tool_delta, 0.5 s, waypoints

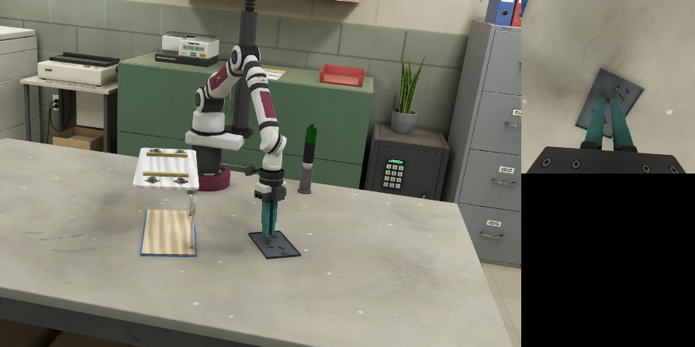R 78 638 1413, 4 100 -5, 76 0 65, 11. Camera 669, 3 32 95, 100 -9 0

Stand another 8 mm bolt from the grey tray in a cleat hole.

R502502515
